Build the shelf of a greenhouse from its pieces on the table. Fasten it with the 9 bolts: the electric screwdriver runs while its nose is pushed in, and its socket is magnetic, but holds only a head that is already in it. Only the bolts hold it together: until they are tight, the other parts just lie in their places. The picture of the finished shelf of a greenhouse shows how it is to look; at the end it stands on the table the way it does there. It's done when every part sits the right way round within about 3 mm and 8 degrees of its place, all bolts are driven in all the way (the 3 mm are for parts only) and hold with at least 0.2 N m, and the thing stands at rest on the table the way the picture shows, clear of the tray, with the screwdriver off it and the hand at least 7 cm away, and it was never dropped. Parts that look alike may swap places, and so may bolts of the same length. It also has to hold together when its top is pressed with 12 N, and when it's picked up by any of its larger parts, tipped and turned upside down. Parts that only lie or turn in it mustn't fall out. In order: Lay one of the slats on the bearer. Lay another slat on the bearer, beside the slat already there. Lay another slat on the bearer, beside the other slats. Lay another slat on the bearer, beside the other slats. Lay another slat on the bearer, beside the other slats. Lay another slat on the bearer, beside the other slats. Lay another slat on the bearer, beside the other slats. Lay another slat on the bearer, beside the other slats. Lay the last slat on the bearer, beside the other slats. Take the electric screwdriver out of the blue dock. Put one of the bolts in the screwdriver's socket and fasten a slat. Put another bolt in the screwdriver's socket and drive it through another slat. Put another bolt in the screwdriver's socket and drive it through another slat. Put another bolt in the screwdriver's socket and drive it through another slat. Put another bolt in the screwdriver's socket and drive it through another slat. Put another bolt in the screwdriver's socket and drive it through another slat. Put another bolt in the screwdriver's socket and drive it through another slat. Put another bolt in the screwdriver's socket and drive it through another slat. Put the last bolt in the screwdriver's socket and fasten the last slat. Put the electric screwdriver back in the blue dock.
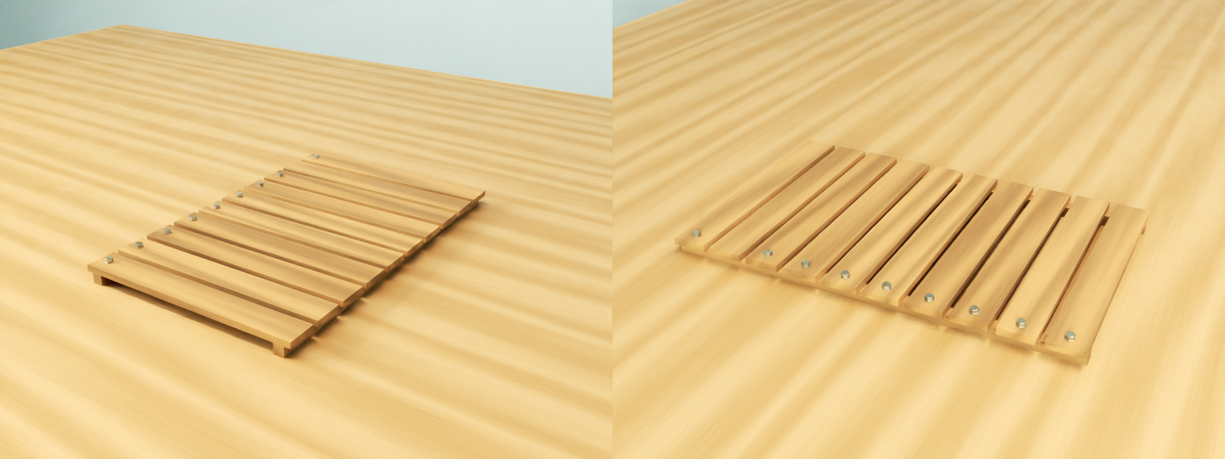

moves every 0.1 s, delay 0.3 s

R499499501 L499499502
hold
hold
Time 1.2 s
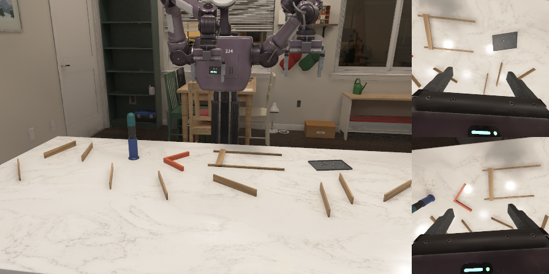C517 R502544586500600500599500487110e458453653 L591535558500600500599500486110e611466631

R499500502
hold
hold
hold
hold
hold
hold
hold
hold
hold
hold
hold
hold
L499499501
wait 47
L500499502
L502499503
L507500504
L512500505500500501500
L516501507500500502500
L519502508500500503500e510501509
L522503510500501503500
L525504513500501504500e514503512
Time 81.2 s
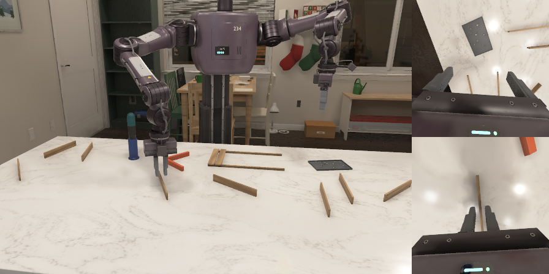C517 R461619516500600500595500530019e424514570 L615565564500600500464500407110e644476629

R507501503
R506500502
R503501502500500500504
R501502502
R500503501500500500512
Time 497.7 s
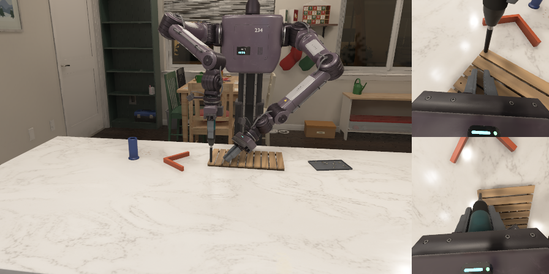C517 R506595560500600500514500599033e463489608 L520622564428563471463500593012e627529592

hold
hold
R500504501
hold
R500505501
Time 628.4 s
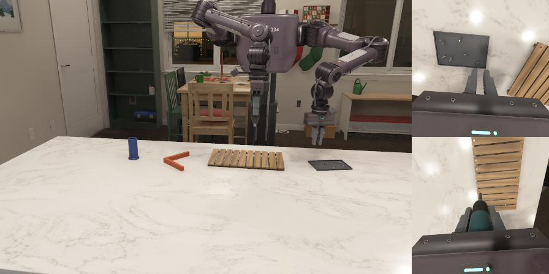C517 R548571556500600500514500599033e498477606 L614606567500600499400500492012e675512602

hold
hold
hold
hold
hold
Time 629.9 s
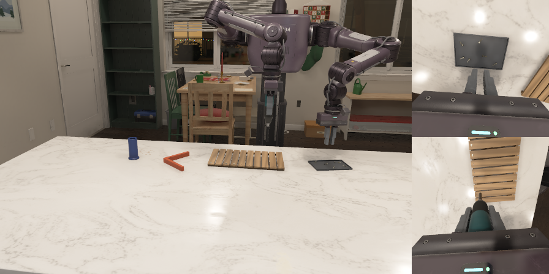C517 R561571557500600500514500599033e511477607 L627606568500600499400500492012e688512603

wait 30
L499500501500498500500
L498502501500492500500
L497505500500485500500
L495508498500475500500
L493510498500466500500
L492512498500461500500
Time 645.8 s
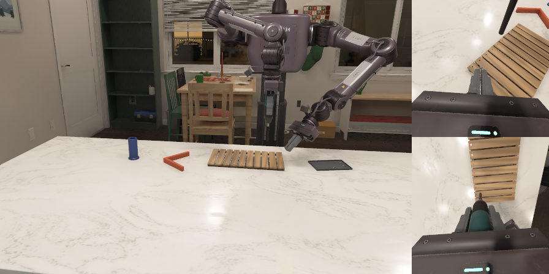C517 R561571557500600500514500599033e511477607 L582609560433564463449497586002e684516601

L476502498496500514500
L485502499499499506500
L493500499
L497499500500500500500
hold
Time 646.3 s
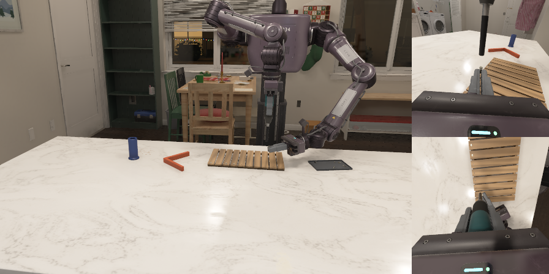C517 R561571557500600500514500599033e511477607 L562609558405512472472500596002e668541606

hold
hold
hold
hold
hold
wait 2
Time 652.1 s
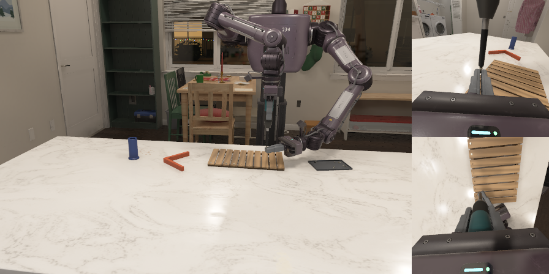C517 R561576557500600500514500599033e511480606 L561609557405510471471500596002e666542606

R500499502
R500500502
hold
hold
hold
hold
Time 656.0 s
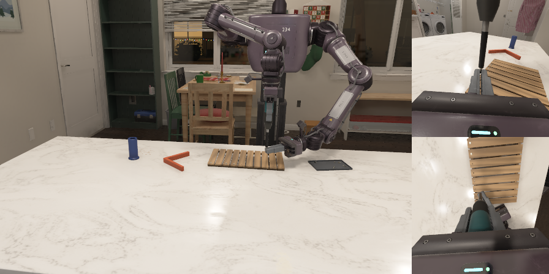C517 R561577557500600500514500599033e511481606 L561609557405511471471500596002e666542606

R499503502
L499496501500500501508
R500501502
R500499502
R500497502 L500497501499500501500
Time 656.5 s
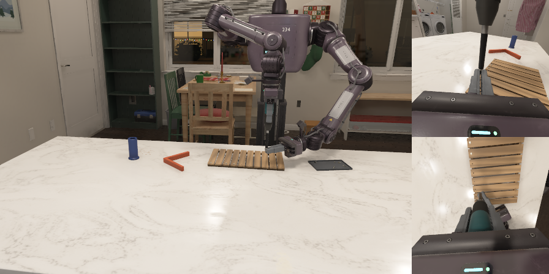C517 R561578557500600500514500599033e512481606 L561609557405511471471500596003e666542606

R500497502
R500498502
hold
hold
hold
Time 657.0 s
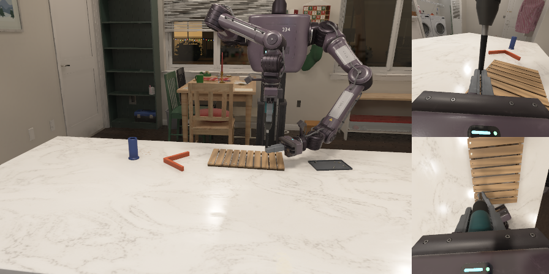C517 R561578557500600500514500599033e512481606 L561609557405510471471500596002e666542606

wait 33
L499499501500500500514
L499499501500500500510
hold
hold
R499498502
hold
hold
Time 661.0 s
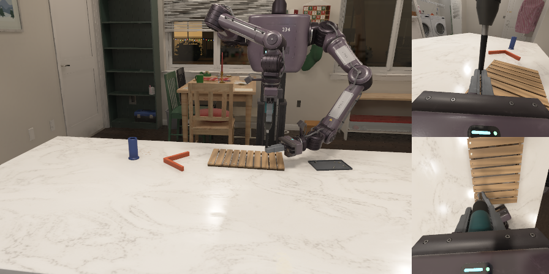C517 R561578557500600500514500599033e512481606 L561609557405510472471500596008e666542606

R500497501 L504499503
R500495501 L510498504
R499493502 L511499505501500497500
R498491502 L507502506502499491500
R493494502 L494508505504497484500
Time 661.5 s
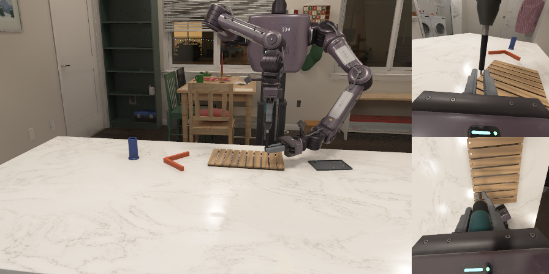C517 R561578557500600500514500599033e511481606 L561609557405510471471500596012e667542606

R486500502 L480514503507496477500
R479506501 L472517503509497473500
R475509501 L473517503509497472500
R474509500 L480515503507497478500
R475509500e489502504 L489511502504498487500
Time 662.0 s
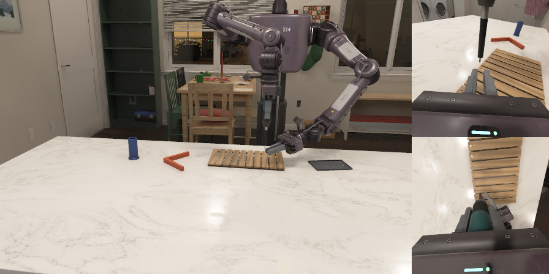C517 R559575557500600500514500599033e509480607 L560612559411533470468500595012e670534602

R476509500 L496510501502499493500
R477508500 L499508501
R479509500 L500507501
R481510501 L501506501
R488510501 L501504501
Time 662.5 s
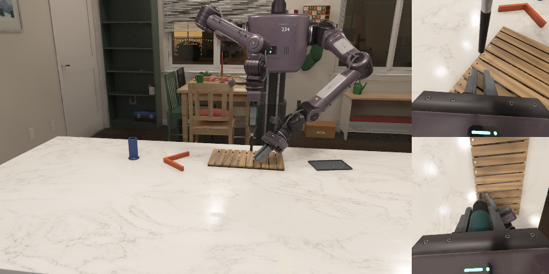C517 R545581556500600500514500599033e501481610 L551620560428564472464500593012e658528595

R495508501
R500504501 L502505501
hold
hold
hold
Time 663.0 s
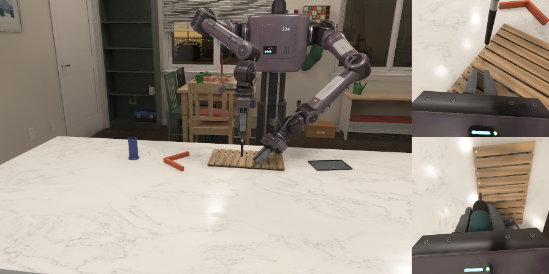C517 R537587556500600500514500599033e498485611 L551622560428563472463500593012e657529595

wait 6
R500499500
hold
hold
hold
hold
hold
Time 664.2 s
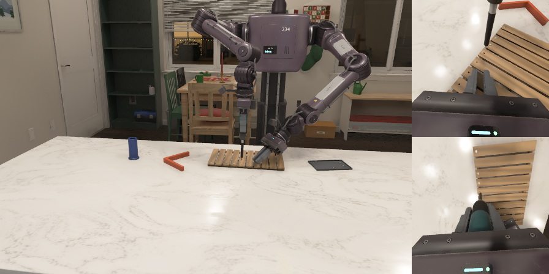C517 R537588556500600500514500599033e498485610 L551622560428563472464500593012e657530595

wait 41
R500501501
R501504501
R501506501
R500505500
R500504500
R500503501
R500502501
R500501501
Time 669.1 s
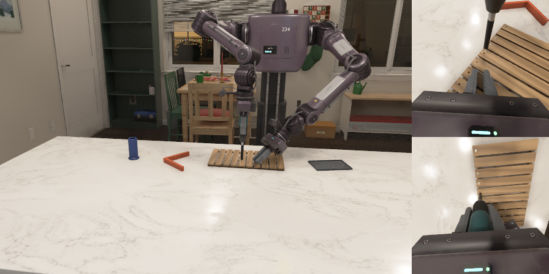C517 R537590556500600500514500599033e498487610 L551622560428563472464500593012e657530595

R500501501
hold
R500500501
R500500501
R500501500
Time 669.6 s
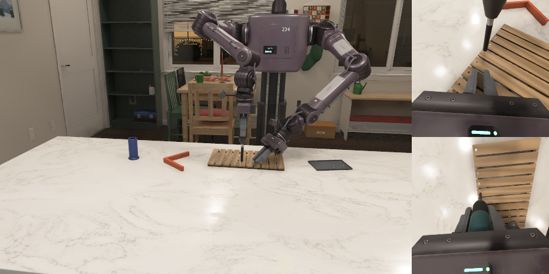C517 R537592556500600500514500599033e498488610 L551622560428563472464500593012e657530595

R500502500
hold
R500502501
hold
hold
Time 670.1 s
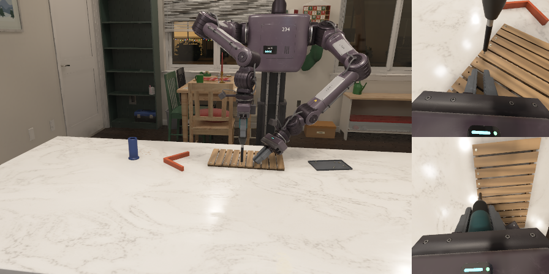C517 R537593556500600500514499599033e499488610 L551622560428563472463500593012e657530595

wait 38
R500501500
R500500500
R499500499
R499500499
hold
R500498500
R500498499
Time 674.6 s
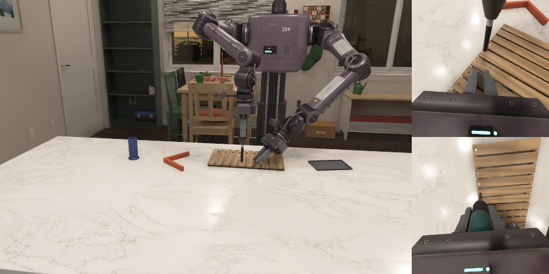C517 R537593556500600501514499599033e499488609 L551622560428563472463500593012e657530595

hold
R500500501499500500500
R501501502
R501500502
hold
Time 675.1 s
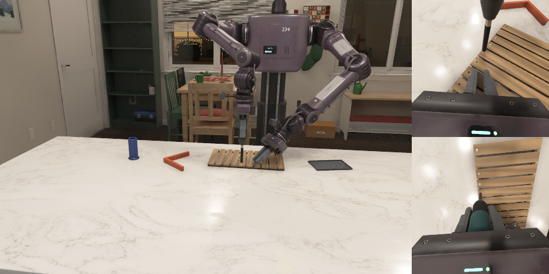C517 R537593555500600501514499599033e499488609 L551622560428563472463500593012e657530595

hold
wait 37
R500499501
R500501501
R500503501
R500504500
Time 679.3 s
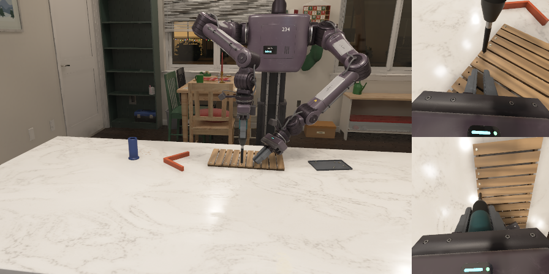C517 R537594555500600500514500599033e499488610 L551622560428563472463500593012e657530595

R500504500
R500506500
R500506500
hold
R500505501
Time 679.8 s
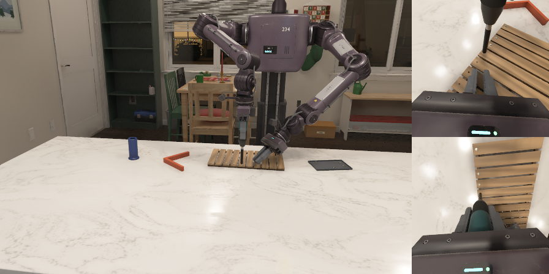C517 R537595555500600500514500599033e499489609 L551622560428563472463500593012e657530595

hold
hold
hold
hold
hold
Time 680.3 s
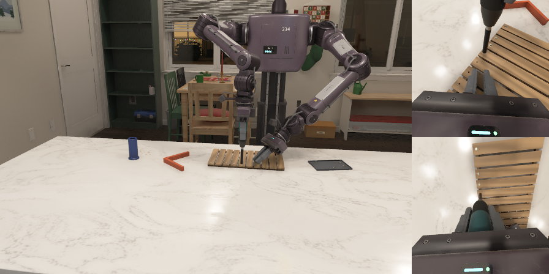C517 R537595555500600500514500599033e500490609 L551622560428563472463500593012e657530595

hold
R499505500
hold
R500504501
R500504501
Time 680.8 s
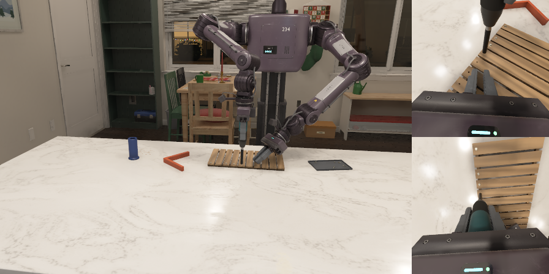C517 R537596555500600500514500599033e499490609 L551622560428563472463500593012e657530595

hold
R500505500
hold
hold
hold
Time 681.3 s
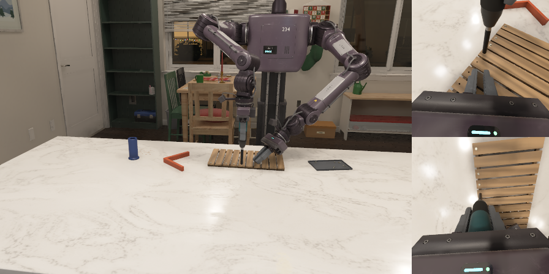C517 R537596555500600500514500599033e499490609 L551622560428563472463500593012e657530595

hold
hold
R500505501
hold
hold
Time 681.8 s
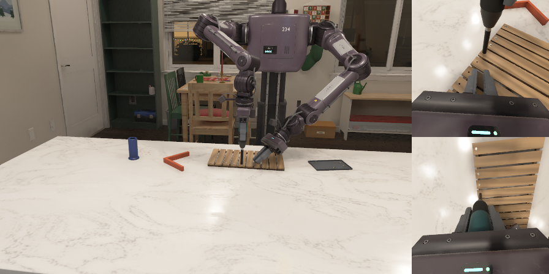C517 R537596555500600501514499599033e500490609 L551622560428563472463500593012e657530595

hold
hold
hold
hold
hold
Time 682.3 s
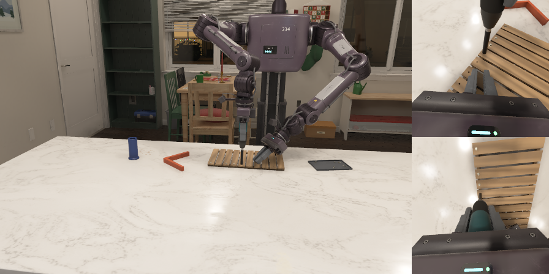C517 R537596555500600500514500599033e500490609 L551622560428563472463500593012e657530595

hold
R500505501
hold
hold
hold
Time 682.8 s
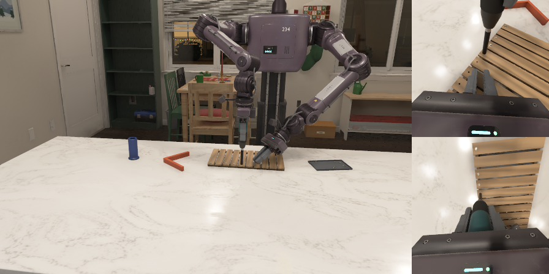C517 R537596555500600500514500599033e500490609 L551622560428563472463500593012e657530595

hold
hold
hold
hold
hold
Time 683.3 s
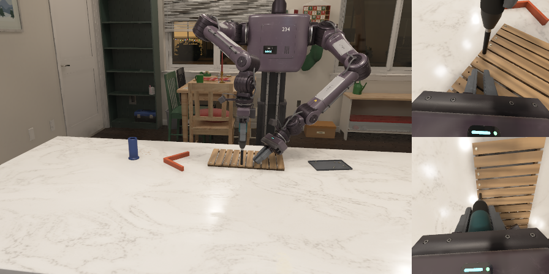C517 R537597556500600500514500599033e499491609 L551622560428563472463500593012e657530595

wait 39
R500502501
R500499501e503497499
R500495501
R500491501
R500486501
R502481501 L502504501
R505479502 L502501501
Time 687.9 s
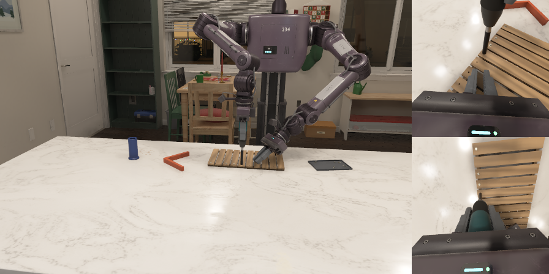C517 R537595556500600500514500599033e499489609 L551622559428563472463500593012e657530595

R510477501 L504496501
R519478501 L506486500
R527478502 L511476499
R531478503 L524475499
R532478503 L535479498
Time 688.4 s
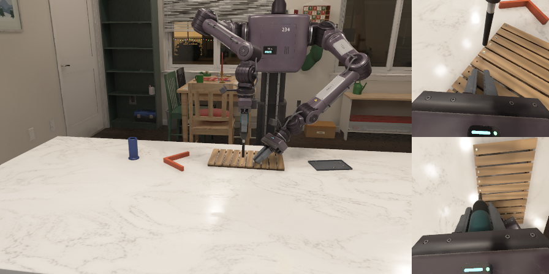C517 R539586555500600500514500599033e498484610 L551622560428564472464500593012e658529595

R532479503e523491493 L543486498501500498500
R530481502 L548493498502500494500
R522485502 L551499497505500487500e521474502
R513490502 L552503497507501480500
L552503497509502475500
